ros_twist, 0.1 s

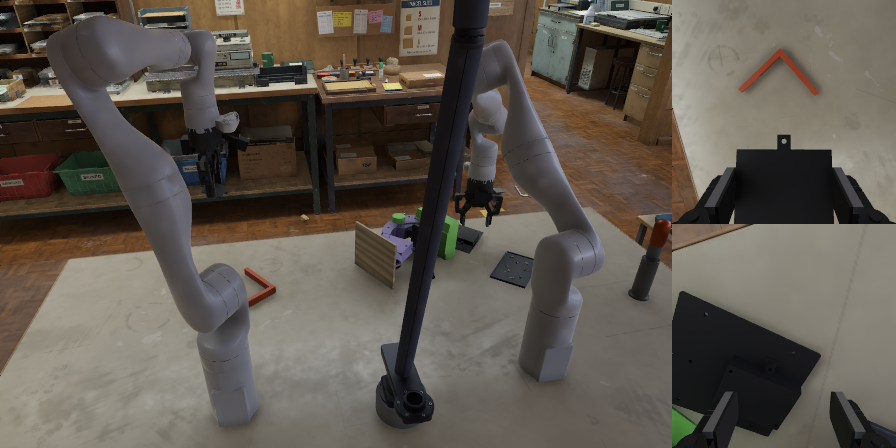R 575 -382 74, 0 0 -100, -28 -96 0, 64. L 430 350 330, 0 0 -100, -99 12 0, 63. Camera -644 199 813, 86 -11 -50, -14 -99 -3

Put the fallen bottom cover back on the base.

right_twist: {linear: {x: -0.003, y: 0.011, z: 0.000}, angular: {x: 0.00, y: 0.00, z: -0.17}}
right_gripper: {position: 0.079}
left_twist: {linear: {x: -0.005, y: 0.011, z: -0.021}, angular: {x: 0.00, y: 0.00, z: 0.00}}
left_gripper: {position: 0.054}
